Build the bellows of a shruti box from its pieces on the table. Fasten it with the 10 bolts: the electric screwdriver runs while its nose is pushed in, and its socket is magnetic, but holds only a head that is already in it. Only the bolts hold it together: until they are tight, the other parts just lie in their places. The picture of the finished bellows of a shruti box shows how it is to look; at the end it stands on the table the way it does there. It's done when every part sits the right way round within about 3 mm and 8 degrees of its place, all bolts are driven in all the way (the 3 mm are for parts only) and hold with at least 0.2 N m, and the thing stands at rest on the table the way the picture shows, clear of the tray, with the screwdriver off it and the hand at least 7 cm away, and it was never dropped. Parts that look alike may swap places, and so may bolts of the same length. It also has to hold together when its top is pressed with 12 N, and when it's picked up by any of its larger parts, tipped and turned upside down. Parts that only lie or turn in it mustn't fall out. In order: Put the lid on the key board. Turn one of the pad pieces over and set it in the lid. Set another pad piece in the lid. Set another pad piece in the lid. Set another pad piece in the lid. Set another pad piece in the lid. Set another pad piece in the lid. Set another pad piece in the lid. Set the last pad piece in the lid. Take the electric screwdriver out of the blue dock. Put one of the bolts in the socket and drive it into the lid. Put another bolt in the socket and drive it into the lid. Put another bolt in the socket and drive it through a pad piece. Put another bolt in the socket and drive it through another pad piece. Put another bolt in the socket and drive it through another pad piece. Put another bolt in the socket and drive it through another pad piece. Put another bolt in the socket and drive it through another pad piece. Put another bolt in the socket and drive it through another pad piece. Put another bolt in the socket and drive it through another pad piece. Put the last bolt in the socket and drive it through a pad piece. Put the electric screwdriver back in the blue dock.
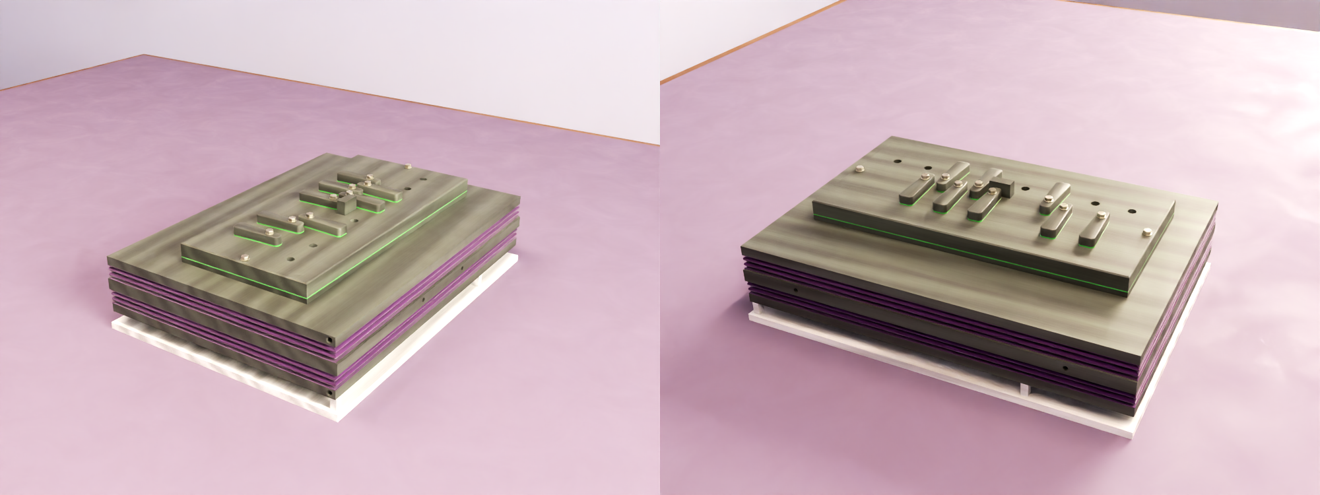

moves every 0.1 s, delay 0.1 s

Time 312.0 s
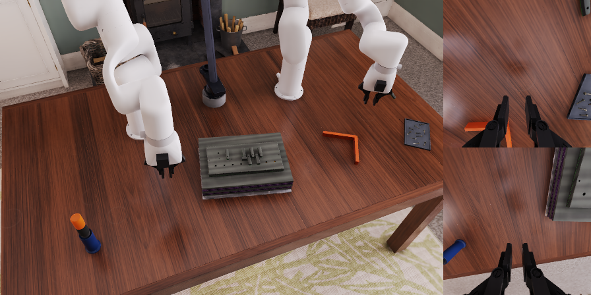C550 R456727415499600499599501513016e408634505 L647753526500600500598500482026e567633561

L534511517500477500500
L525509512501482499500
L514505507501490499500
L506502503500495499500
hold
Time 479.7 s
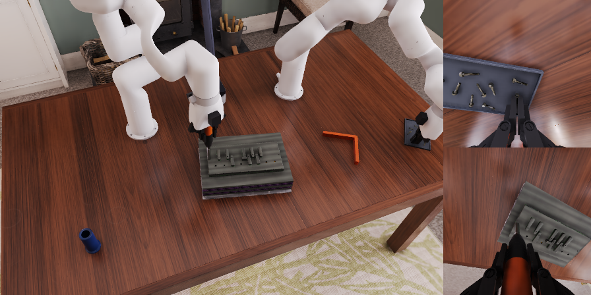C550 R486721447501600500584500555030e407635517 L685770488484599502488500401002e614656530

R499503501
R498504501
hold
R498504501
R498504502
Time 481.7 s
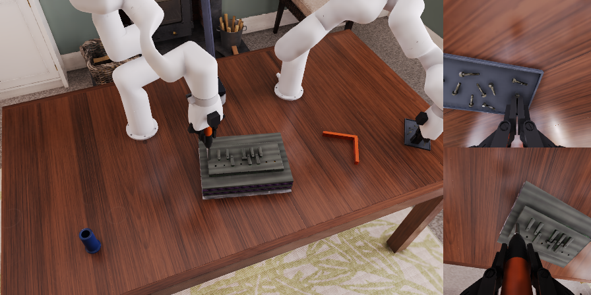C550 R485722447502600499584499555030e407636517 L685770488484599502488500401002e614656530

hold
hold
hold
hold
hold
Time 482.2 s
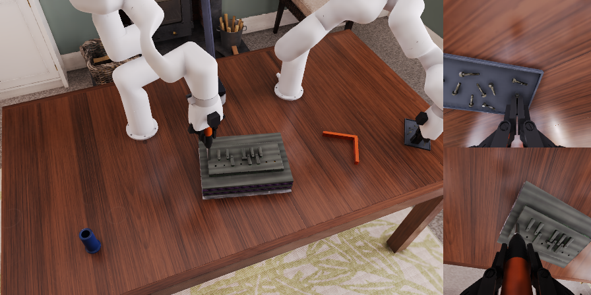C550 R485722447502600499584499555030e407636517 L685770488484599502488500401002e614656530

hold
hold
R498505502
hold
hold
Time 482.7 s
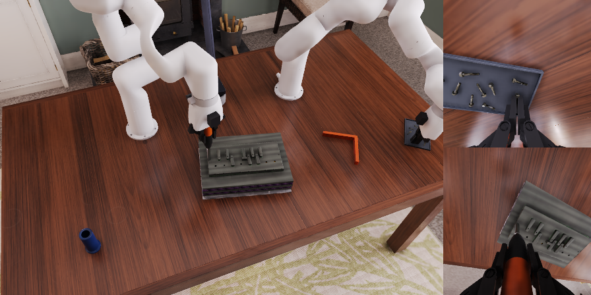C550 R485722447502600499584499555030e407636517 L685770488484599502488500401002e614656530

R498505501
hold
R498506501
hold
hold
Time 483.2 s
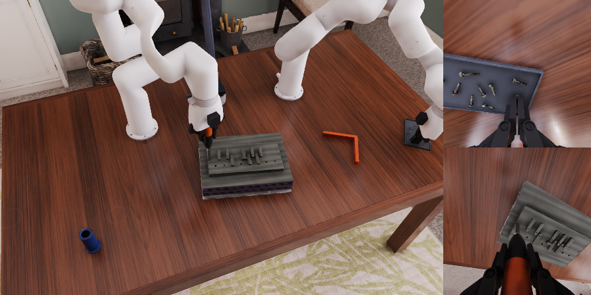C550 R485722447502600499584499555030e407635517 L685770488484599502488500401002e614656530

hold
hold
hold
hold
hold
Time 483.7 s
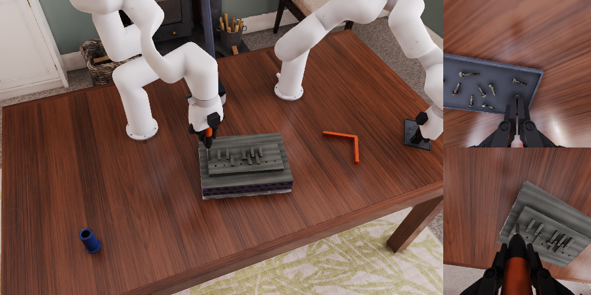C550 R485722447502600499584499555030e407635517 L685770488484599502488500401002e614656530

R498505501
hold
hold
R498505501
hold
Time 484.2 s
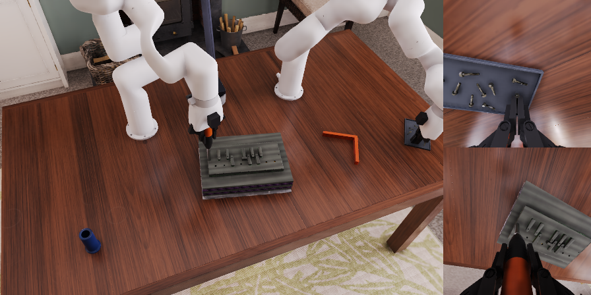C550 R485723447502600499584499555030e407635517 L685770488484599502488500401002e614656530

hold
R498505502
hold
hold
R498505501
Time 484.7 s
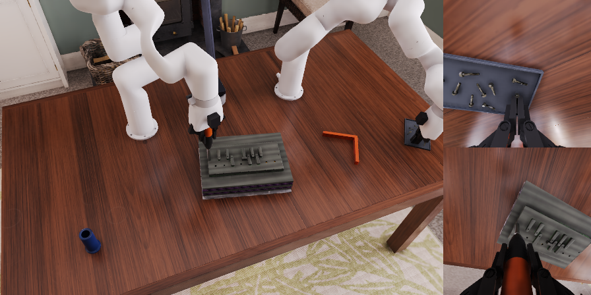C550 R485723447501600499584499555030e407635517 L685770488484599502488500401002e614656530

R498506501
R498505501
hold
hold
hold
R498505501
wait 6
Re481499473
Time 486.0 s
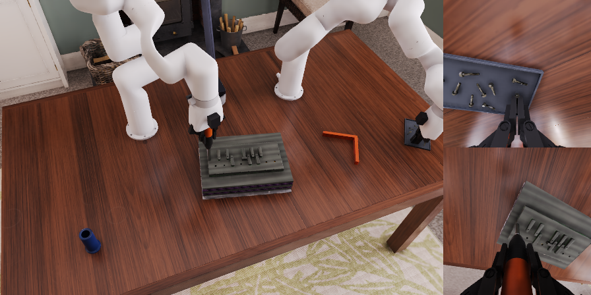C550 R485723448501600499584499555029e407635517 L685770488484599502488500401002e614656530

hold
hold
hold
hold
hold
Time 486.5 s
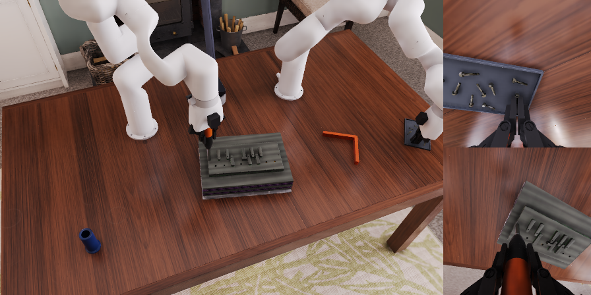C550 R485723448501600499584499555029e402635510 L685770488484599502488500401002e614657530

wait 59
L500499500
R499504501 L501497501
R499502500 L499492500500501500500
R500499500 L494485499499503501500
R501496500 L485481494498508504500
R502492499 L474480490497514506500
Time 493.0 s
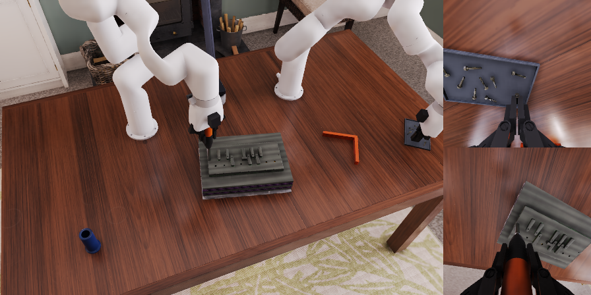C550 R486722447501600499584500555029e402635510 L684766488483599502485499401002e612655531

R507486497 L463482486496519508500
R514479493 L457484483495523510500
R522478488 L453488483494525511500
R530477483 L452489483492525511500
R535477480 L454489484491524511500
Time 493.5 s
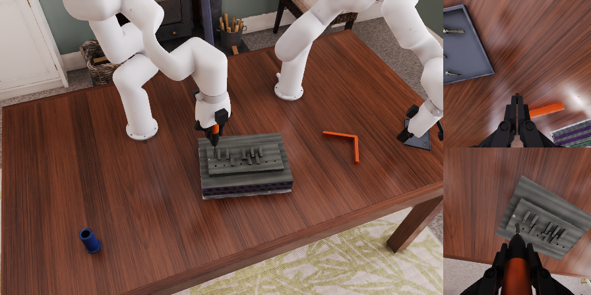C550 R491716445500600500584500555029e406634507 L666758481471596502454488412002e607649534

R540478478 L452490485490524512500
R541479477500500501500 L451491484489524512500
R542481478 L451490483488524511500
R536483480 L452489484488523511500
R530485482 L451488485487523511500
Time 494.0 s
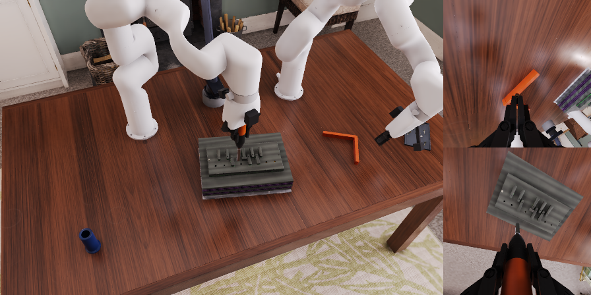C550 R512704433499600500584501555029e425634496 L639752471452588501425460447002e602646536

R521488486 L450489486485522511500
R511492492 L450492485485521511500
R505496496 L450492483484520511500
L451491481484520511500
L451491481483520511500
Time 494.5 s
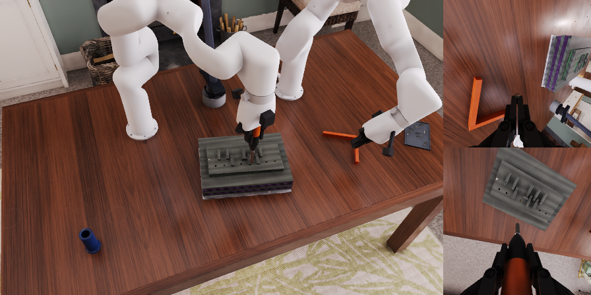C550 R520700428499600500584501555029e434637490 L613747463437578500423437492002e599644537

R500499500 L452491481482519511500
L453493483481518510500
L452494483480517510500
L451495482479517511500
L454494482479516511500
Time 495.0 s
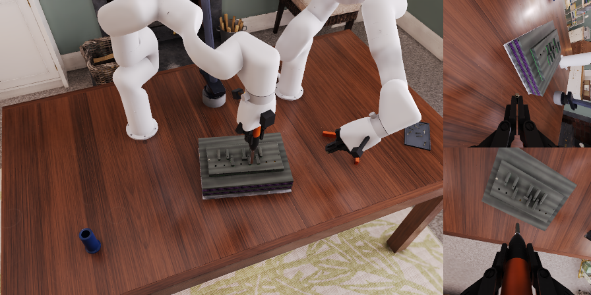C550 R520700428499600500584501555029e434637490 L587743453424565500440430540002e598644535

L453493483479515511500
L452493483478514510500
L451494484477513510500
L451496484477513510500e508509490
L451496483476512510500
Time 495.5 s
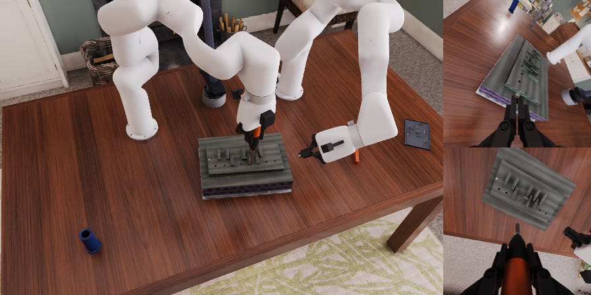C550 R520700428499600500584501555029e434637490 L563740444413550499468446578002e599647530

L453496483476511510500
L453495482475509510500
L453498482476509510500
L455501484478508509500
L459503488481506508500
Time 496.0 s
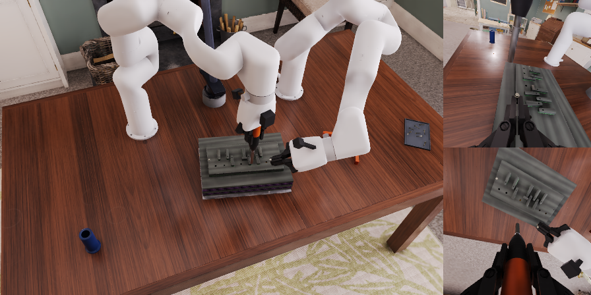C550 R520700428499600500584501555029e434637490 L538738434406533499492481598002e603654522

L467502491485503506500
L473502494491501503500
L483500495496500501500
L489500498
hold
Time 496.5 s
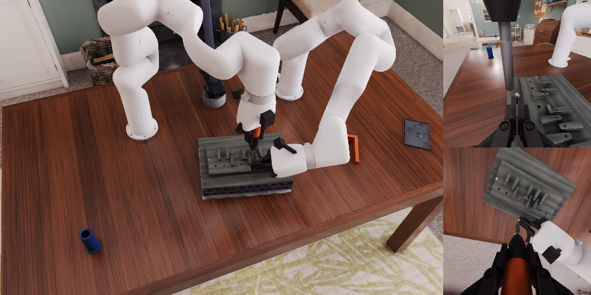C550 R520700428499600500584501555029e434637490 L524739431403526498498500600002e604661516

hold
L500500500
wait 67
R499501501
R499502503
R498503504
R498503505
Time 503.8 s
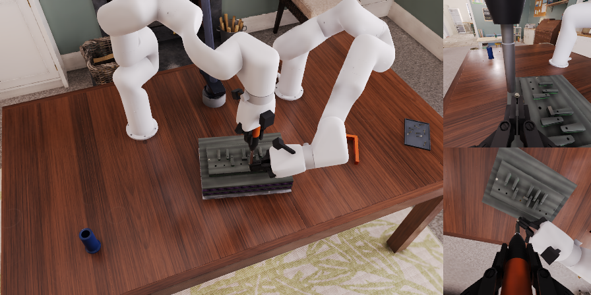C550 R520701429499600500584501555029e434636490 L523739430404526498498500600002e604661515

R498503504
R499504503
R500503501
R500503500
R500502499
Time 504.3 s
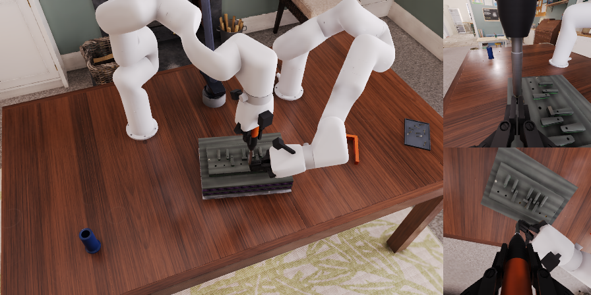C550 R519703431499600500584501555029e432636491 L523739430404526498498499600002e604661515

R500502499
hold
R499501500
R499501500
R500501500
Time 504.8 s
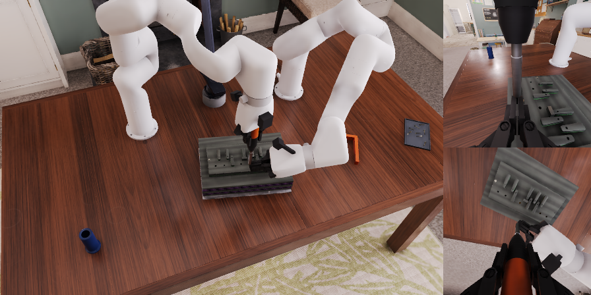C550 R519704430499600500584501555029e433636491 L523739430404526498498499600002e604661515

R500499500
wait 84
L500500500500500500514
L500500500500500500510
hold
hold
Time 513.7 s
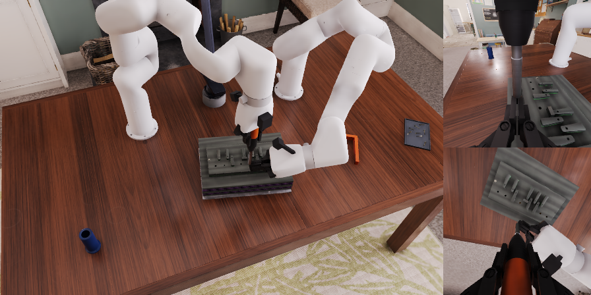C550 R519704430499600500584501555029e432636491 L523739430404526498498499600005e604661515

hold
L502500500
L504500501
L512500500502499499500
L520500499505498498494
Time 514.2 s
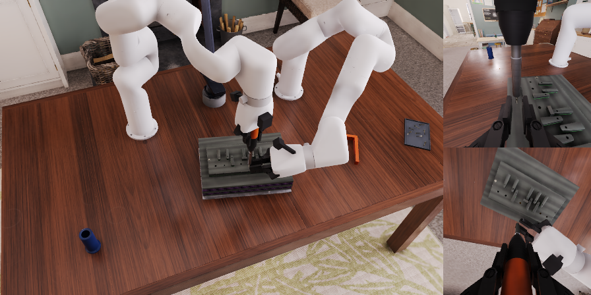C550 R519704430499600500584501555029e432636491 L524739431404526498498499600016e604661515

R504500504 L529500497511494497500
R510502509 L534500496516492496500
R521505518 L538502494521489494500
R529508524 L539505493524487494500
R537511530 L539507494525486494500
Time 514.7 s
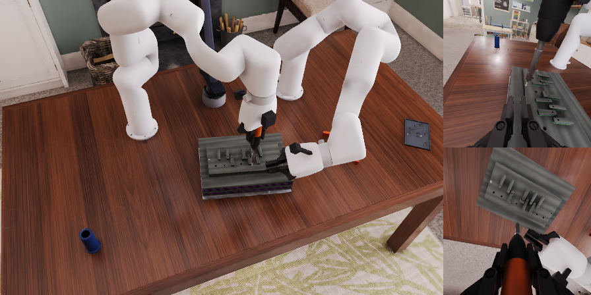C550 R523705434499600500584501554029e434636491 L539740429406533494486478596010e604657519

R538511531 L540509495525485494500
R537510530 L542508496524484494500
R535510529 L541509498524484495500
R527512523 L542509499523484495500
R518512515 L542509500523483495500
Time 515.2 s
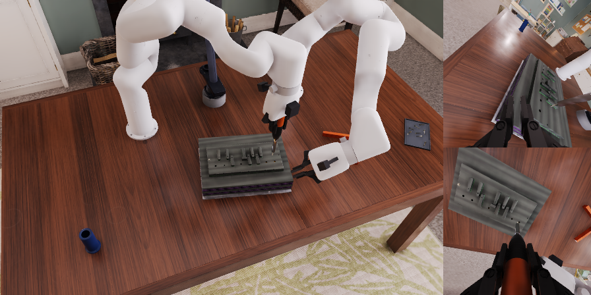C550 R542711450499600500584501555029e444640489 L560744427413547486458442570010e603654522

R509510508 L543509502523482495500
R504507504 L544509503523481496500
R501503501 L544509504522480496500
L543508505521480496500
L542507507521480497500
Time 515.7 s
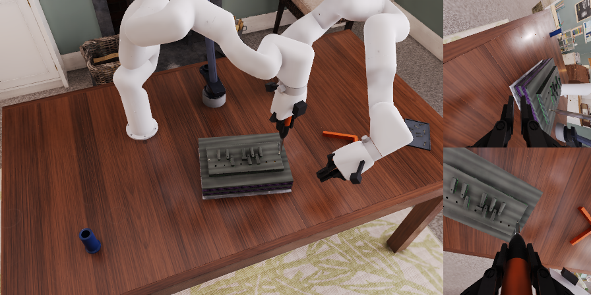C550 R547716454499600500584501555029e448642489 L583748428422559481437426524010e602652524

L542507508521479497500
L543508509520479497500
L542508511519479497500
L546508513519477497500
L545506512518477497500
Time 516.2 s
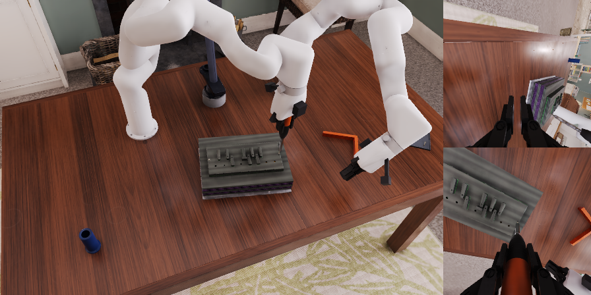C550 R547716454499600500584501555029e447642489 L604753433433571477435429472010e602651526

L544506513518477497500
L545505515518476497500
L543504517517476498500
L542503517516475498500
L542503518515475498500
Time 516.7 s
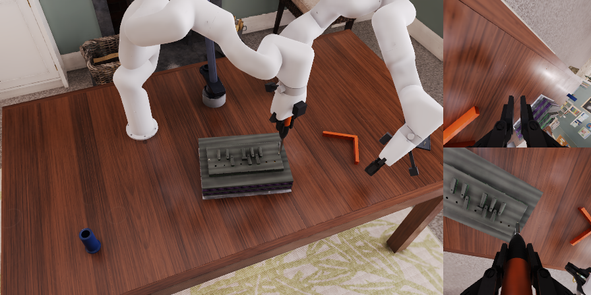C550 R547716454499600500584501555029e447642489 L628755441446581476455449427010e603651527

L542504519515475497500
L543505521515474497500
L540506521514474498500
L540505522512474498500
L542503524512473498500
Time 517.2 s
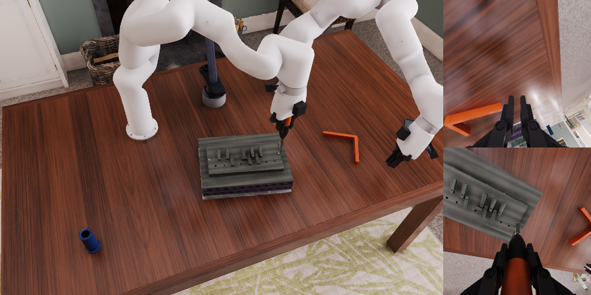C550 R547716454499600500584501555029e447642489 L649758451460589477494473404010e604651527

L543502527512473497500
L541503527511473497500
L541503527511472497500
L540502527510472497500
L538501527509472497500
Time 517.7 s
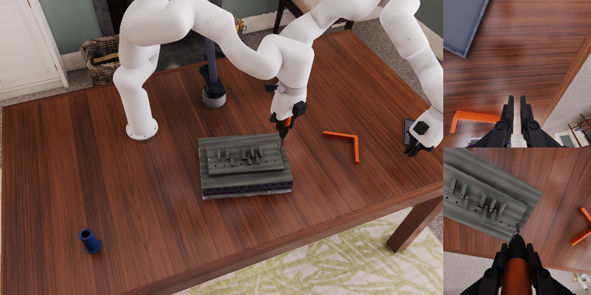C550 R547716454499600500584501555029e447642489 L671759465475595480541492409010e606652527

L536503529508472497500
L532506528508473497500
L528509526507475497500
L522512521505480497500
L518512518503486497500
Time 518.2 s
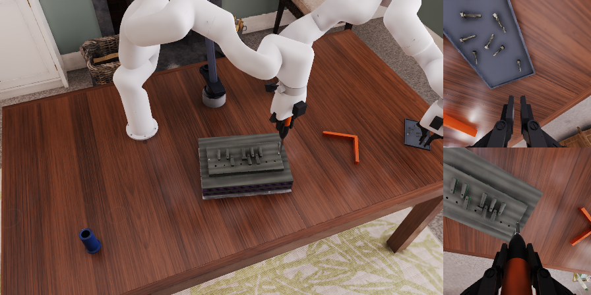C550 R547716454499600500584501555029e447642489 L688761479488598485579500438010e608655526

L510510508502493499500
L505507504
L502502500500499499500
hold
L499501500
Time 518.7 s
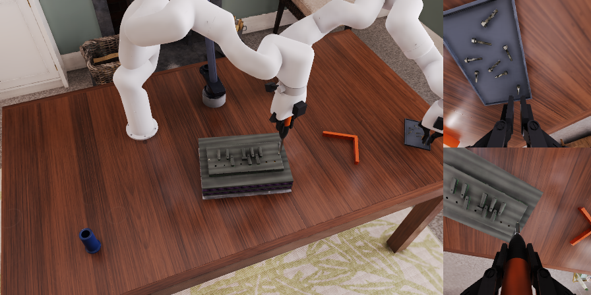C550 R547716454499600500584501555029e447642489 L693766484492599487587501450010e610657525

hold
hold
hold
hold
hold
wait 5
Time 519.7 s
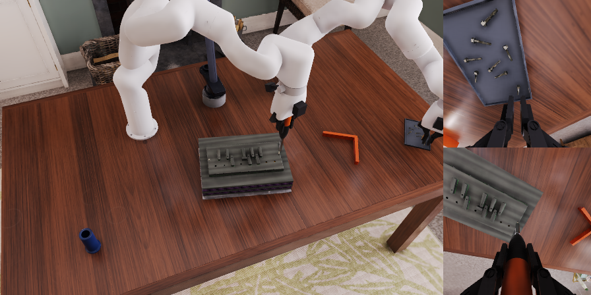C550 R547716454499600500584501555029e447642489 L693766484492599487587500450010e609657525

hold
hold
hold
hold
hold
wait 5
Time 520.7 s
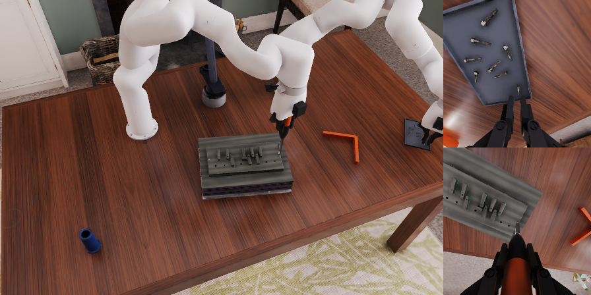C550 R547716454499600500584501555029e447642489 L693766484492599487587500450010e609657525

hold
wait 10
L501501500500501501500
L502502501500502501500
L502504501
L501505500
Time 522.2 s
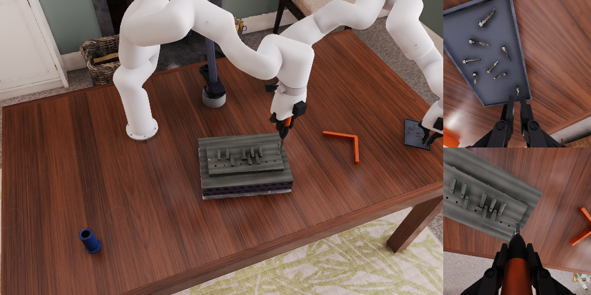C550 R547716454499600500584501555029e447642489 L694766484492599487586501449010e610657525

L500506500
L500506501
L500506501
L499505500
L500505500
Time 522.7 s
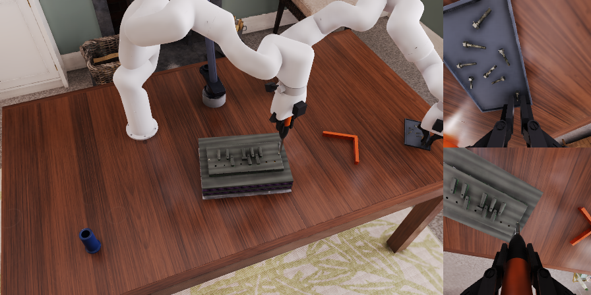C550 R547716454499600500584501555029e447642489 L694769485491599487586501449010e611659524

L500504500
L500504500
L500500500
hold
hold
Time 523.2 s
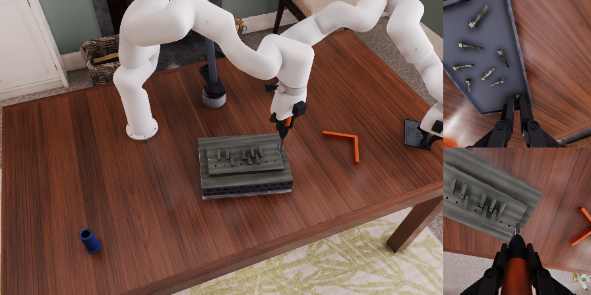C550 R547716454499600500584501555029e447642489 L694770484491599487586501449010e611659524

L500500500
hold
L500500500500500500490
hold
hold
hold
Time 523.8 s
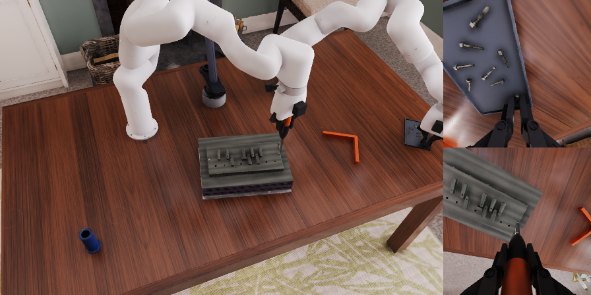C550 R547716454499600500584501555029e447642489 L694770484491599487586501449006e611659524

hold
hold
hold
hold
hold
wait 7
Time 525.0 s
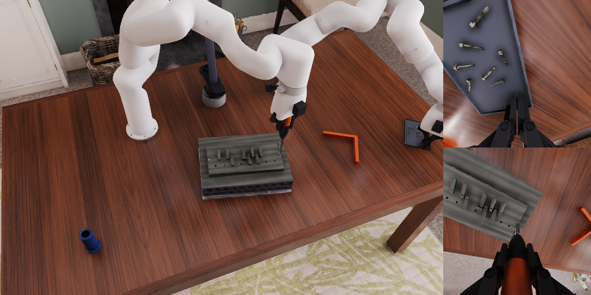C550 R547716454499600500584501555029e447642489 L694770485491599487586501449002e611659524

hold
hold
hold
hold
hold
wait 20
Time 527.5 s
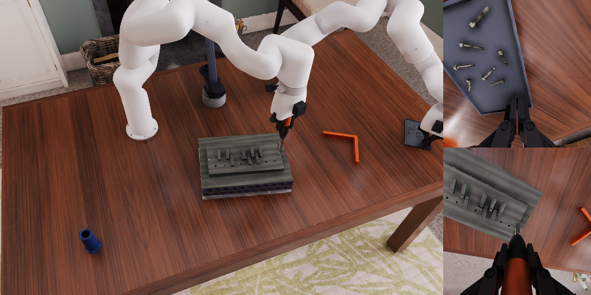C550 R547716454499600500584501555029e447642489 L694770485491599487586501449002e611659524

hold
hold
hold
hold
hold
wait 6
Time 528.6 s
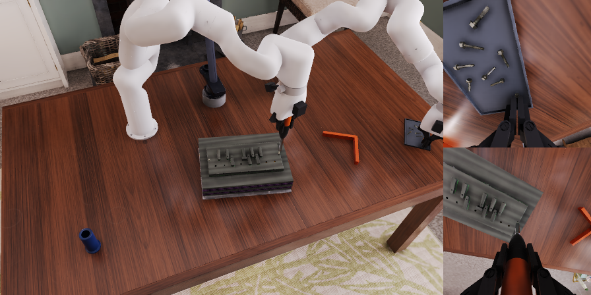C550 R547716454499600500584501555029e447642489 L694770485491599487586501449002e611659524

hold
hold
hold
hold
hold
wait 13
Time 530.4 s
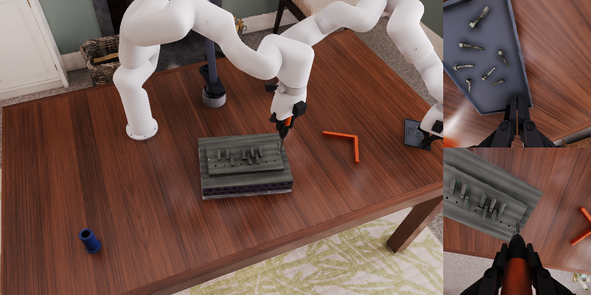C550 R547716454499600500584501555029e447642489 L694770485491599487586501449002e611659524

hold
hold
hold
hold
hold
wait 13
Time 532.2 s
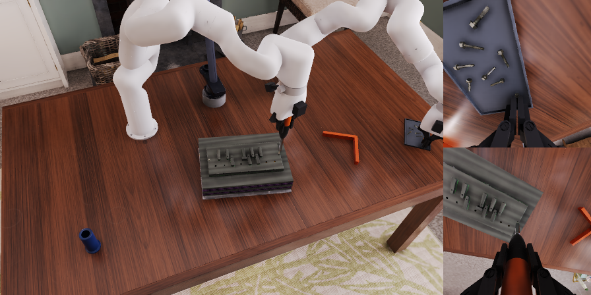C550 R547716454499600500584501555029e447642489 L694770485491599487586501449002e611659524

R500500500
R501501500
R501502500
R501502500
R500501500
R500502500
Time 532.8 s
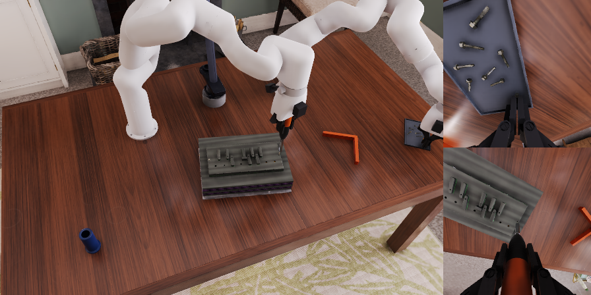C550 R547717454499600500584501555029e448642489 L694770485491599487586501449002e611659524

R500502500
R500501500
R500502500
R500503500
R500499500
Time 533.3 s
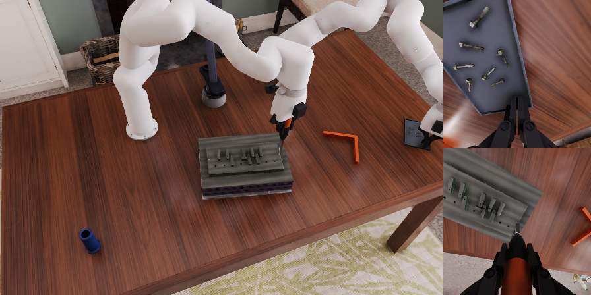C550 R547717454499600500584501555029e448642489 L694770485491599487586501449002e611659524

hold
hold
hold
hold
hold
R500500500
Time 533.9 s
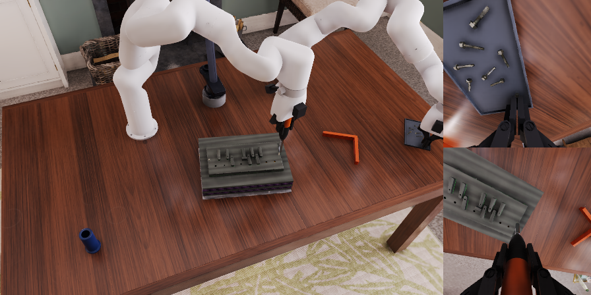C550 R547718454499600500584501555029e448642489 L694770485491599487586501449002e611659524

hold
hold
hold
hold
hold
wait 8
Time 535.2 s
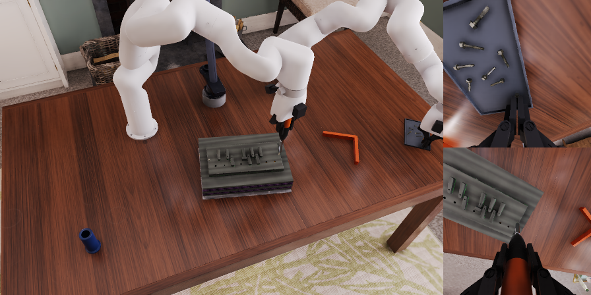C550 R547718454499600500584501555029e448642489 L694770485491599487586501449002e611659524

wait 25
R500500500
R500501500
hold
R500502500
R500502500
R500503500
R500503500
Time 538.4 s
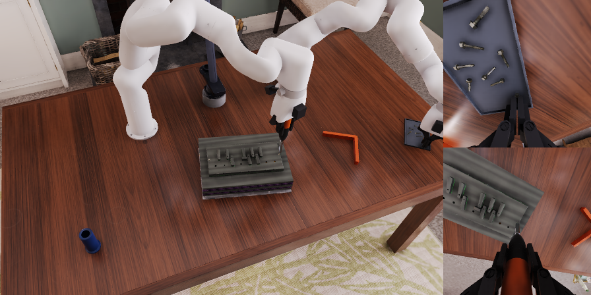C550 R547719454499600500584501555029e448642489 L694770485491599487586501449002e611659524

R500503500
R500502500
R500501500
R500501500
R500501500
